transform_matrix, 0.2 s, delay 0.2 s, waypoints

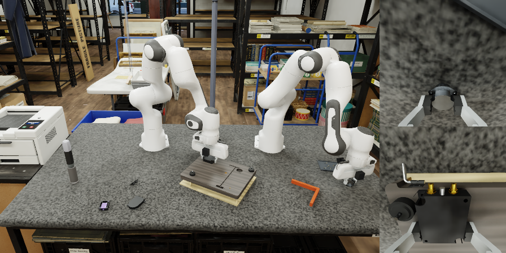R 312 -25 72, -1 0 -100, 50 86 -1, 54. L 427 671 25, 0 0 -100, -25 97 0, 29. Camera 1585 -92 879, -90 -3 -44, -3 100 0
right matrix: -0.863 0.504 -0.008 0.312 0.505 0.863 -0.004 -0.025 0.005 -0.008 -1.000 0.072; gripper: 0.054
left matrix: -0.968 -0.249 0.004 0.427 -0.249 0.968 0.000 0.671 -0.004 -0.001 -1.000 0.025; gripper: 0.029

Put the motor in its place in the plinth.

right matrix: -0.864 0.504 -0.006 0.313 0.504 0.864 0.003 -0.026 0.007 -0.001 -1.000 0.072; gripper: 0.064
left matrix: -0.969 -0.249 0.004 0.426 -0.249 0.969 0.000 0.671 -0.003 -0.001 -1.000 0.026; gripper: 0.000
